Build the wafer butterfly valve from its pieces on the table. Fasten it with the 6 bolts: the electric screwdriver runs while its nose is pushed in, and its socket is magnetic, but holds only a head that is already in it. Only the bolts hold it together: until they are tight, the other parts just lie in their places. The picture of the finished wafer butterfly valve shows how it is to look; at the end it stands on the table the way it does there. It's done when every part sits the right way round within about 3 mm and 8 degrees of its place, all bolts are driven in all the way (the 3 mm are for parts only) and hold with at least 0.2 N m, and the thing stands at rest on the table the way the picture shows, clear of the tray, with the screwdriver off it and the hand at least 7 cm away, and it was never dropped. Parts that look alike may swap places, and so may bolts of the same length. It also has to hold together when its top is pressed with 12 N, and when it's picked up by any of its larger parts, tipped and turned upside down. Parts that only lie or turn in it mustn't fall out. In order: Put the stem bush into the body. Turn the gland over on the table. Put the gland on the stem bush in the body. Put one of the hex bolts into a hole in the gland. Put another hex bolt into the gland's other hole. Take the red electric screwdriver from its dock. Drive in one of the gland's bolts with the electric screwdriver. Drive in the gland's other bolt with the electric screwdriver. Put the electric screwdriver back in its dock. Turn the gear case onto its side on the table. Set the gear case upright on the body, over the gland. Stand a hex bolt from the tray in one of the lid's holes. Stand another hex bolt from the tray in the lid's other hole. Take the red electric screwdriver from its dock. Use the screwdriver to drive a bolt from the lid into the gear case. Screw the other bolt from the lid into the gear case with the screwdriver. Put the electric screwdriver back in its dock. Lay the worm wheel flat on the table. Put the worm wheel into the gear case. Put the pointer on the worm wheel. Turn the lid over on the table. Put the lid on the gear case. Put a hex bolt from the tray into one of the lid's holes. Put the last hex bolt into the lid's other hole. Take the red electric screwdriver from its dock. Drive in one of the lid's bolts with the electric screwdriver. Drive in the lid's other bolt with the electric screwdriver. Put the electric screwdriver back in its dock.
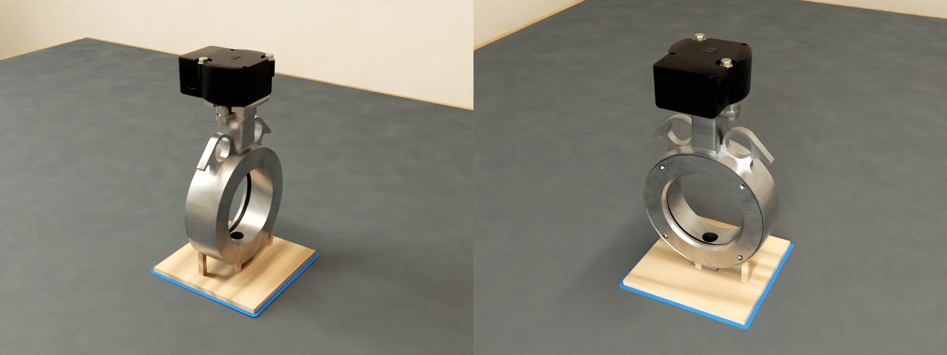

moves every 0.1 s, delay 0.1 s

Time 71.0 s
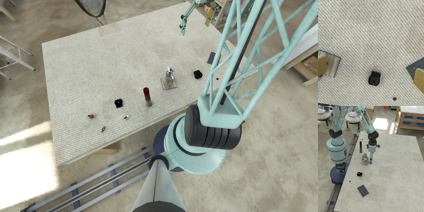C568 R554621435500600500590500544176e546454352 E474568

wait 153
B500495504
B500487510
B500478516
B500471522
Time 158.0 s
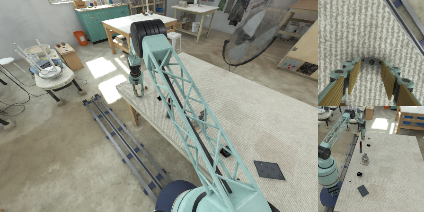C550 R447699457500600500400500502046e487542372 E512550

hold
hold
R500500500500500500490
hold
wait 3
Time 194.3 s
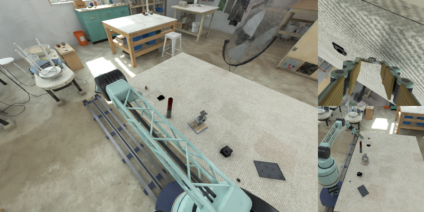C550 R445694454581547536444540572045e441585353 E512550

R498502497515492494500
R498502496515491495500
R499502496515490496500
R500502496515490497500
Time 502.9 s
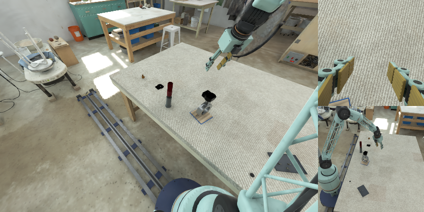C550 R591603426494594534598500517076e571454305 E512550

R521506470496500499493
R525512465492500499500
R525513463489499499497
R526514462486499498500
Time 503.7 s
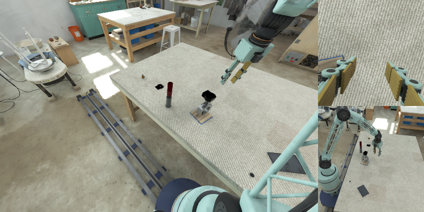C550 R611611396496600509598502519066e579455303 E512550

R528513462481500496497
R526515462481499495500
R525514461481499495497
R526514461481499495500
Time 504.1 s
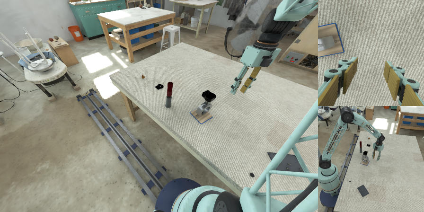C550 R623617380501599484598503520060e585459309 E512550

R527514461482499495496
R526515462482498495500
R525515462482498495496
R526516462482498494500
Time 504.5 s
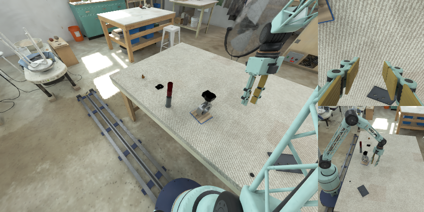C550 R634623363506592461598503521053e591466317 E512550

R526517460482498494497
R526518461482497494500
R525518462483497494497
R524517462483497494500
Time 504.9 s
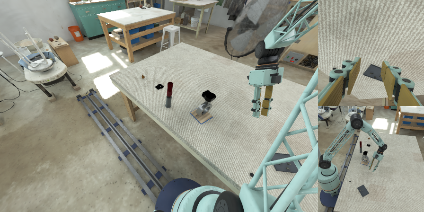C550 R645630345512580441597502523047e599475326 E512550

R525516462484496494496
R526516462484495494500
R526515461485495493497
R527516461485494494500
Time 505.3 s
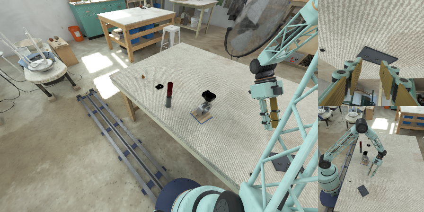C550 R656637329520563425596501527041e608485335 E512550

R526515461485494494497
R526516461487494494500
R526515461488494494500
R525514461491494496500
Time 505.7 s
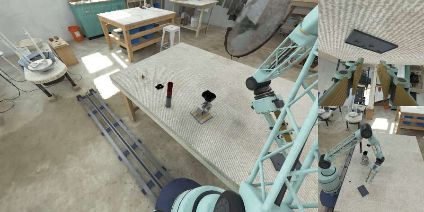C550 R668644311529546416594500533035e618498341 E512550

R523515464493495497500
R519514468496497497500
R516513476498498498503
R510509483499498499503
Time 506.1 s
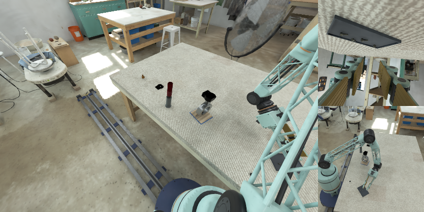C550 R677651295535535413593500538036e629507342 E512550

R506508490500499500503
R502505496500499500496
hold
hold
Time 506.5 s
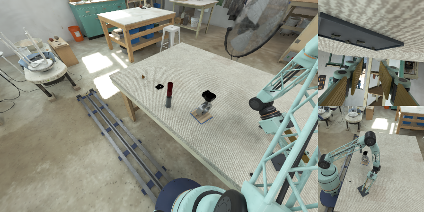C550 R680654290536534413592500538034e634510342 E512550

hold
hold
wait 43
R501503498500500500487
R502508493
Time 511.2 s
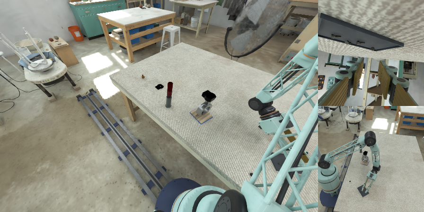C550 R680654290537534413592500539034e633510342 E512550

R503511491500500500482
R503511492
R503509494501501500500
R503507494
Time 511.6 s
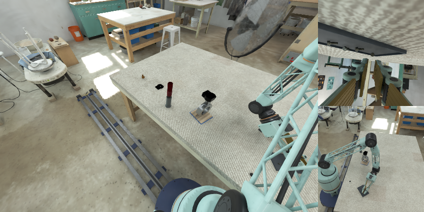C550 R682659287536534413592500539014e637514342 E512550

R502506495
R501505497
R501503498
R501502499
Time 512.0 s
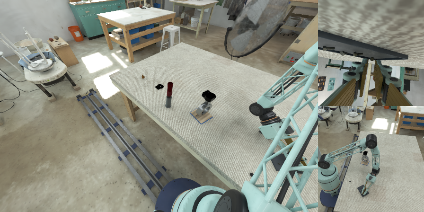C550 R682661285536534413592500538014e639516342 E512550

hold
R500501500
R500501499
hold
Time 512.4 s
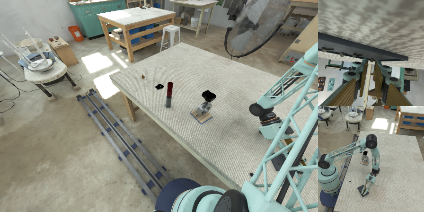C550 R683661285536535413592500538014e639516342 E512550

R500501500
hold
hold
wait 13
R500500500500500500493
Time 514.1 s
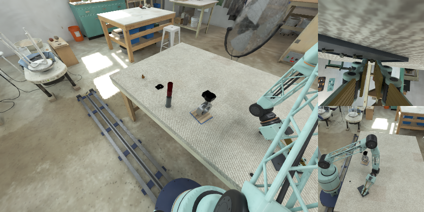C550 R683662285536535413592500538014e640517342 E512550

hold
hold
hold
hold
R500500500500500500497
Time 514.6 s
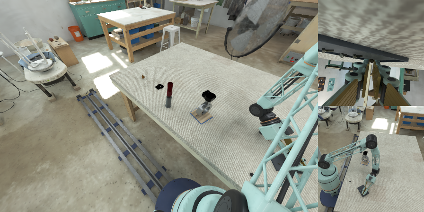C550 R683662285536535413592500538008e640517342 E512550

hold
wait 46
R500499500
R500492500
R498483500
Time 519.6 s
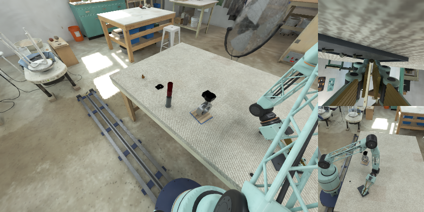C550 R683661284536535413592500538008e640516342 E512550

R493475503501500498500
R487471508503501496500
R477469512506503494500
R471470514509504492500
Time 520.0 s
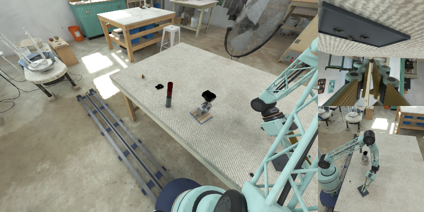C550 R678650287537537415592494538008e633506339 E512550

R468474517509504491500
R469480520510505491500
R471487526511506491500
R473491533512506491500
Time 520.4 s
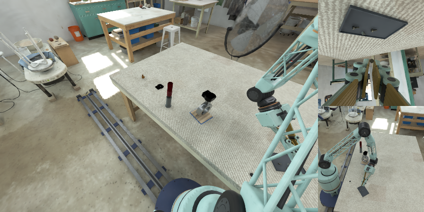C550 R666641294539543419592478532008e616491335 E512550

R475498540512506492500
R476501542512506492500
R477505544512506493500
R477507544513506494500
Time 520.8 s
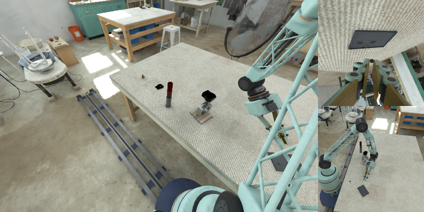C550 R654639312540553425589459519008e603484336 E512550

R478509545513506494500
R478508545512505495500
R477508544512505495500
R476508543513505496500
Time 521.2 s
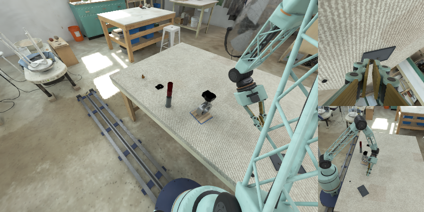C550 R644642332541561433585448504008e592484340 E512550

R475507542513505496500
R473504542513505497500
R472503542512505497500
R471504542512506498500
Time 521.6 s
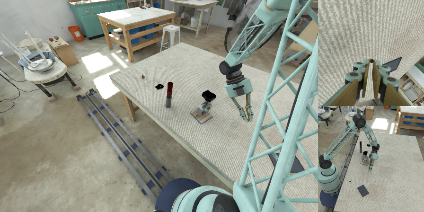C550 R632643350541570441581442488008e583483343 E512550

R470504542512506498500
R469502541512505499500
R468502539512505499500
R467502536512505499500
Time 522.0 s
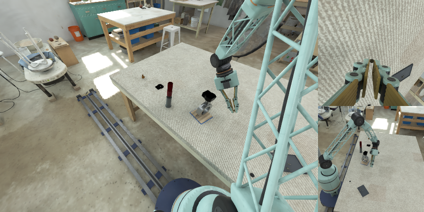C550 R619644368540577450577442473008e574483344 E512550

R466501536512505500500
R465499536512506501500
R464498536512506501500
R463497535511506501500
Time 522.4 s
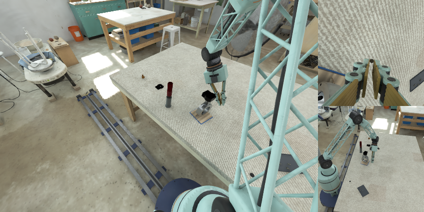C550 R604644384538583460573446457008e565481345 E512550

R462497535511506501500
R461498534511505502500
R459497533510505502500
R459497532510506503500
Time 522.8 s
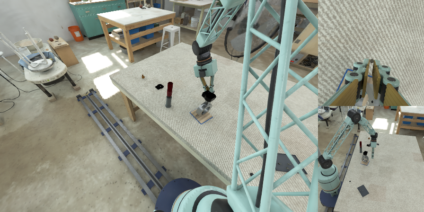C550 R587643398535589470569454444008e556481345 E512550

R459497531510506503500
R460496529510505503500
R459496530509505504500
R460496531509505504500
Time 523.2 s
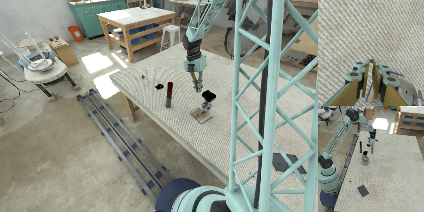C550 R569641412531593479564463433008e547480344 E512550

R460499533509505504500
R460500532509505504500
R462501533508505504500
R463501532508505504500
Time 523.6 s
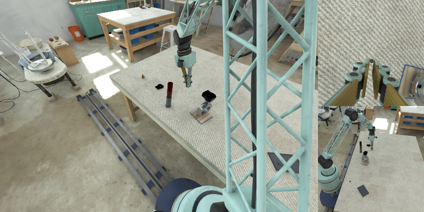C550 R554640423527595487561472425008e540482346 E512550

R464504533508504505500
R463506533507503505500
R462508534507504504500
R461509535507504504500
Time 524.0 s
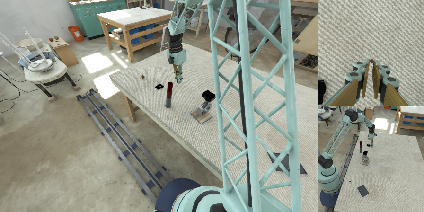C550 R535641439521598495556484419008e533487350 E512550

R461508533507503505500
R460508531507503505500
R460509526507503505500
R460512522507503504500
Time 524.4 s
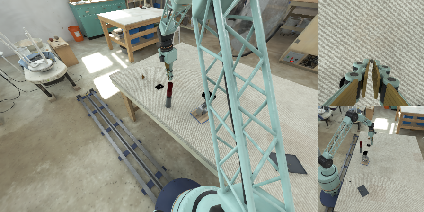C550 R518644453516599501552493415008e526494355 E512550

R466513515506502504500
R471512508504501503500
R480510501
R485509497
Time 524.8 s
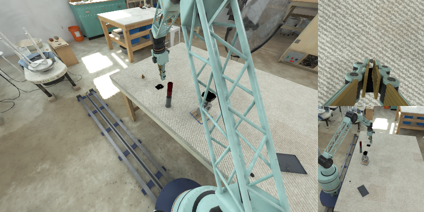C550 R504649458513599506549499413008e519499358 E512550

R492505497
hold
hold
hold
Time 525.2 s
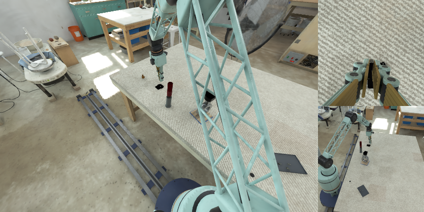C550 R501651457513599507549500413008e516500357 E512550

R500500500500500501500
hold
hold
hold
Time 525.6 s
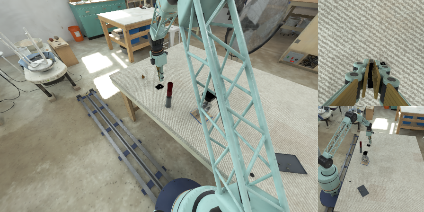C550 R501650457512599507549500413008e517499357 E512550

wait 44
R496501497
R489503493
R483505490
R481506489
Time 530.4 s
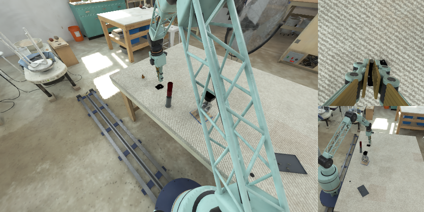C550 R499651456512599507549501413008e516499357 E512550

R482506490
R485507492
R490508494
R494508496
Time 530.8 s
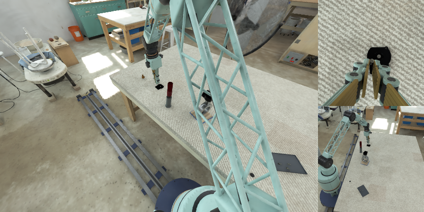C550 R492654452512599508549501413008e511499356 E512550

R496506497
R498505499
R499504500
R500504501
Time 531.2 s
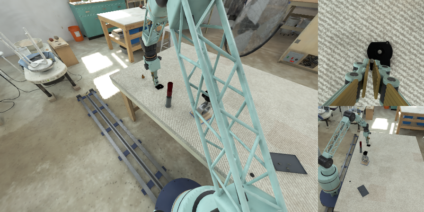C550 R490657450512599507549500413008e509500356 E512550

R500503500
R501502500
hold
R500502499
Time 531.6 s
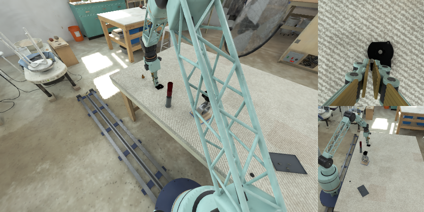C550 R490658451512599507549500413008e509501357 E512550

R500502499
hold
R500501500
hold
